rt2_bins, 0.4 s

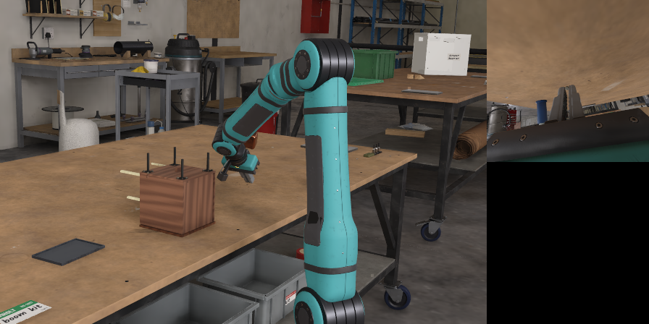R 563 -446 50, 6 -71 -70, 100 7 1, 6. Base. Camera -501 1337 555, 51 -83 -21, -85 -53 3

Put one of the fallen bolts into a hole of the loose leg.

0 131 193 163 189 127 123 255 128 128 128
